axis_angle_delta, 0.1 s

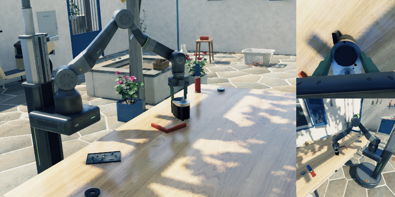R 514 412 863, 0 0 -100, 64 77 0, 67. Base. Camera 1391 -1274 1441, -52 80 -29, 85 53 -5

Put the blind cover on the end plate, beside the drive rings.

position: 0.0 0.0 0.0; rotation: -0.20 -0.90 -0.40 0.1; gripper: 6.9
base: 0.0 0.0 0.0
